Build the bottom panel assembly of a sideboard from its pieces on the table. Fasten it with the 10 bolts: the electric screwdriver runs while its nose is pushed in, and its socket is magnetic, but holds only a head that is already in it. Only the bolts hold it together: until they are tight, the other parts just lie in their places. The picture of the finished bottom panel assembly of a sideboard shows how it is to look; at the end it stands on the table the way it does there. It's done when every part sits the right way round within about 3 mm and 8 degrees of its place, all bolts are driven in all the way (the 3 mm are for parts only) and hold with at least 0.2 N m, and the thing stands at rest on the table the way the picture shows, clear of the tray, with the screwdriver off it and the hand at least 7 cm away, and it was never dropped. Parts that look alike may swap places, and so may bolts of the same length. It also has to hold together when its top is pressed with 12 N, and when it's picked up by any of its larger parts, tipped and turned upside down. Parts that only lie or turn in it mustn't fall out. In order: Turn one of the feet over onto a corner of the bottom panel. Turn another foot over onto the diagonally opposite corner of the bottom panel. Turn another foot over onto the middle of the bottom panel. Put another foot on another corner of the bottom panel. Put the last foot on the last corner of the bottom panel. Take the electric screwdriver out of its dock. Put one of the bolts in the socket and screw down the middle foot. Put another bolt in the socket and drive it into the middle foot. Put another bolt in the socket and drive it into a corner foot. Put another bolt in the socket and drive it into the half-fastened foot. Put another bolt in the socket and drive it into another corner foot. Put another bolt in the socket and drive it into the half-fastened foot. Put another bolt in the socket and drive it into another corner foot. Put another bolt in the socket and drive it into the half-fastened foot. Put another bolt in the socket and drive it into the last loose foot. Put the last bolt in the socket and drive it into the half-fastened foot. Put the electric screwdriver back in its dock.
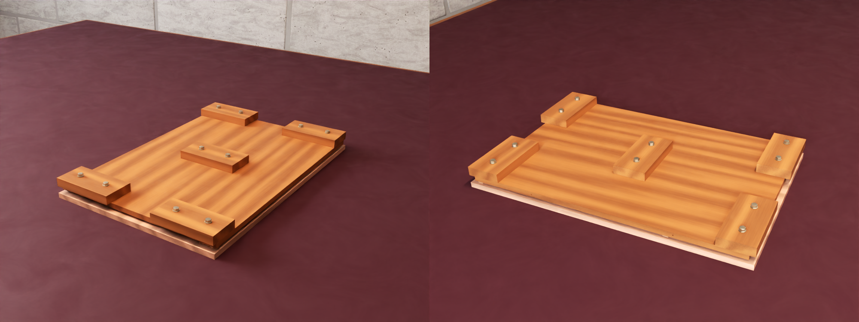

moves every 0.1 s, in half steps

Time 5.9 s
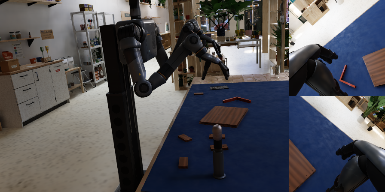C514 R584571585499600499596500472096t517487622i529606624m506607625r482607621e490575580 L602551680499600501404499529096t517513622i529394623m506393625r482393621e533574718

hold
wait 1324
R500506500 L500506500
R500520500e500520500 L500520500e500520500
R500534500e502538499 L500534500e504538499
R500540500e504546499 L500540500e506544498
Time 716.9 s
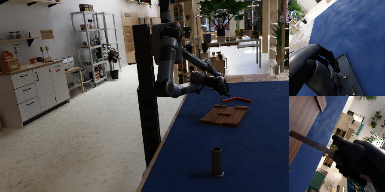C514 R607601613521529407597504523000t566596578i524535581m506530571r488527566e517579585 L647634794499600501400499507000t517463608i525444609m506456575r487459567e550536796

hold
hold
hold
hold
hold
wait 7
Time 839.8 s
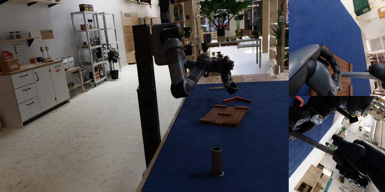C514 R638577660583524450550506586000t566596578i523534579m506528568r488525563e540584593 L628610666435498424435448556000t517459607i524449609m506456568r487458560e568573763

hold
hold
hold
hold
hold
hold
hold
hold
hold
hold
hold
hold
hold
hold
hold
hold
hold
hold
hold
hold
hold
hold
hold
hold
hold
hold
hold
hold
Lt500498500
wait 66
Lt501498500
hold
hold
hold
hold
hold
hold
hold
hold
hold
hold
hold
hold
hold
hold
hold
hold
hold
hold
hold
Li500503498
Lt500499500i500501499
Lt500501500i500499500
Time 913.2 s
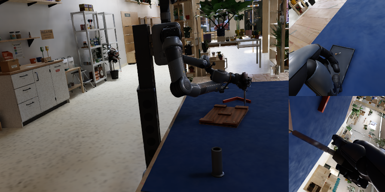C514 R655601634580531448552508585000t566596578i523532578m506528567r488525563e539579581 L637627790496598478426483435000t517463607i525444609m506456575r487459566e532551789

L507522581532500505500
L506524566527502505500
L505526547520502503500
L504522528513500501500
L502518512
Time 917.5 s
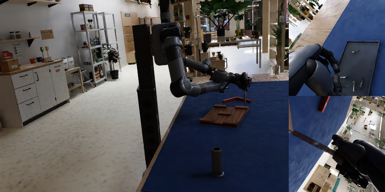C514 R655602634580531448552508585000t566596578i523532578m506528567r488525563e539579581 L639635804492600498426493433000t517463607i525444609m506456575r487459566e538554787

hold
hold
hold
hold
hold
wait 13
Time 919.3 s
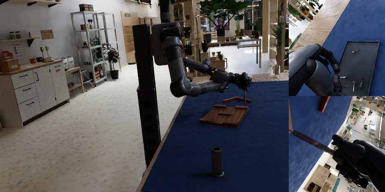C514 R655602634580531448552508585000t566596578i523532578m506528567r488525563e539579581 L639635804492600498426493433000t517463607i525444609m506456575r487459566e538554787

hold
hold
hold
hold
hold
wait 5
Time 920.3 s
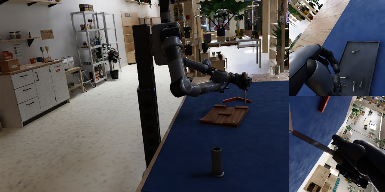C514 R655602634580531448552508585000t566596578i523532578m506528567r488525563e539579581 L639635804492600498426493433000t517463607i525444609m506456575r487459566e538554787

hold
hold
hold
hold
hold
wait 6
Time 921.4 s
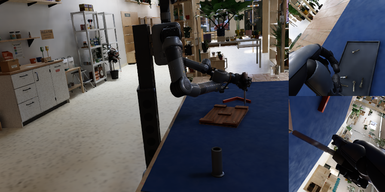C514 R655602634580531448552508585000t566596578i523532578m506528567r488525563e539579581 L639635804492600498426493433000t517463607i525444609m506456575r487459566e538554787

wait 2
R497502499
R497504499
R498504501
R501502502
R501502502
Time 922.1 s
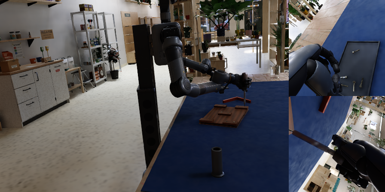C514 R655603634580531448552508585000t566596578i523532578m506528567r488525563e539579581 L639635804492600498426493433000t517463607i525444609m506456575r487459566e538554787

R500502500
hold
hold
R498500501
hold
hold
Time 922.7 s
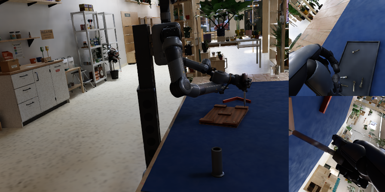C514 R655603634580531448552508585000t566596578i523532578m506528567r488525563e539579581 L639635804492600498426493433000t517463607i525444609m506456575r487459566e538554787

R498500501
R498504501
R499508498
R499508498
R499508498
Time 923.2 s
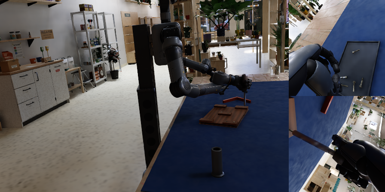C514 R655605634580531448552508585000t566596578i523532578m506528567r488525563e538580582 L639635804492600498426493433000t517463607i525444609m506456575r487459566e538554787

R500506500
R500506500
R500506500
R498506501
R500498500i500500492
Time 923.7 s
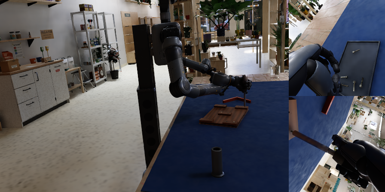C514 R655606634580531448552507585000t566596578i523532578m506528567r488525563e538580582 L638635804492600498426493433000t517463607i525444609m506456575r487459566e538554787

R500498500
hold
hold
hold
hold
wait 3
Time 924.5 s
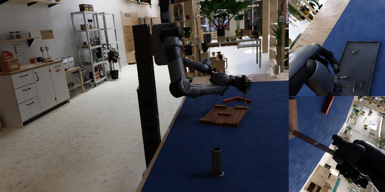C514 R655606634580531448552508585000t566596578i523532577m506528567r488525563e538580582 L639635804492600498426493433000t517463607i525444609m506456575r487459566e538554787

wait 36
R498504501
R498508501
R497512499
R499512498
hold
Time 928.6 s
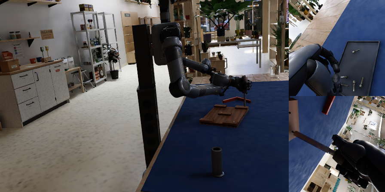C514 R655606634580531448552507585000t566596578i523532577m506528567r488525563e538580582 L638635804492600498426493433000t517463607i525444609m506456575r487459566e538554787

hold
hold
R498508501
hold
hold
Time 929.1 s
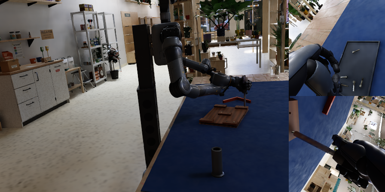C514 R655606634580531448552507585000t566596578i523532577m506528567r488525562e538580582 L638635804492600498426493433000t517463607i525444609m506456575r487459566e538554787

Re484510519
hold
R498510501
hold
L502502499
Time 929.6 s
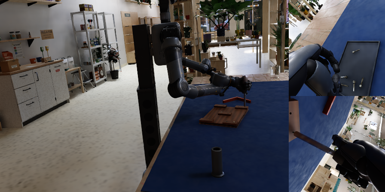C514 R655607634580531448552508585000t566596578i523532577m506528567r488525562e537581584 L638635804492600498426493433000t517463607i525444609m506456575r487459566e538554787

L502506499
L500510500
L500510500500502500500
L500510500
R499510498 L500510500500502500500
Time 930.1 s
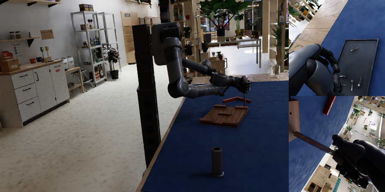C514 R655607634580531448552508585000t566596578i523532577m506528567r488525562e537581584 L638637804492600498425493434000t517463607i525444609m506456575r487459566e538555787

L500512500
R498508501 L500512500
L501512497500502500500
L501510497
R498510501 L500510500
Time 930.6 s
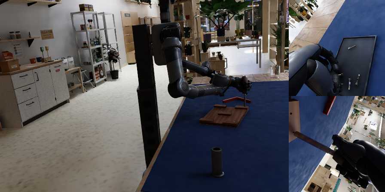C514 R655607634580531448552508585000t566596578i523532577m506528567r488525562e537581585 L638640804492600499424493435000t517463607i525444609m506456575r487459566e538557786

L501510502
L501510502
L500508500
L500506500
L500500500
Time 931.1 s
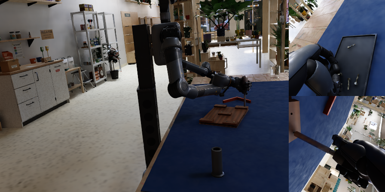C514 R655607634580531448552507585000t566596578i523532577m506528567r488525562e536581585 L638641804492600499424493435000t517463607i525444608m506456575r487459566e539558785

hold
hold
hold
hold
hold
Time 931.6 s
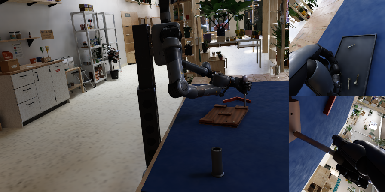C514 R655607634580531448552508585000t566596578i523532577m506528567r488525562e536581585 L638641804492600498424493435000t517463607i525444609m506456575r487459566e539558785

hold
hold
R499510498 Li500499501
Lt500496500i499503500
R498508501 L500502500t500495500i499505500
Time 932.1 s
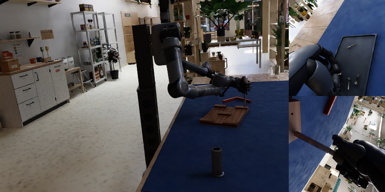C514 R655608634580531448552507585000t566596578i523532577m506528567r488525562e536581585 L638641804492600498424493435000t517461607i525445609m506456575r487459566e539558785

R498508501
Lt501500500i500501500
Lt501498499i500503498m500500499r500500499
Lt501498498m500500497r500500497
R500510500 Lt501497499i500504498
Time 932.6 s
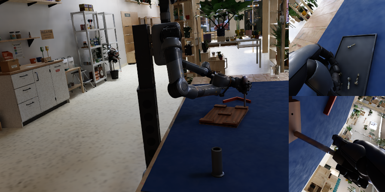C514 R655608634580531448552508585000t566596578i523532577m506528567r488525562e536581585 L638641804492600498424493435000t517459607i524448609m506456573r487459565e539558785

Lm500500497r500500497
Lm500500497r500500497
Lm500500497
Lm500500497r500499498
R498510501 Le493524481
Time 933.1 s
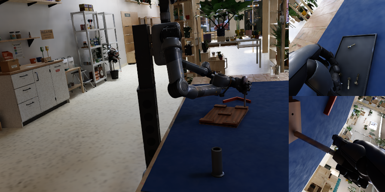C514 R655608634580531448552508585000t566596578i523532577m506528567r488525562e536581585 L638641804492600499424493435000t517459607i524448609m506456568r487459561e539558785

hold
hold
hold
hold
hold
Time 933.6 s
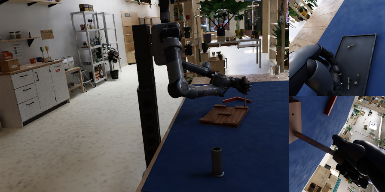C514 R655608634580531448552508585000t566596578i523532577m506528567r488525562e536581585 L638641804492600498424493435000t517459607i524448609m506456568r487458561e538561783

hold
hold
R500510500
hold
hold
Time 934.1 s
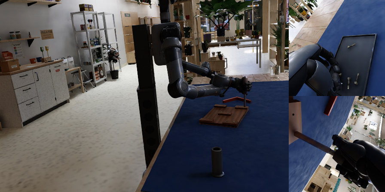C514 R655608634580531448552508585000t566596578i523532577m506528567r488525562e536581585 L638641804492600498424493435000t517459607i524448609m506456568r487458561e538561783

hold
hold
hold
hold
hold
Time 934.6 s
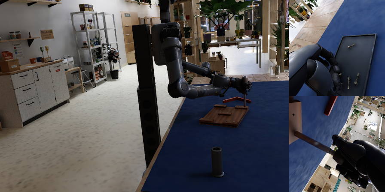C514 R655608634580531449552508585000t566596578i523532577m506528567r488525563e536581585 L638641804492600498424493435000t517459607i524448609m506456568r487458561e538561783

hold
hold
hold
hold
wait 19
L502502499
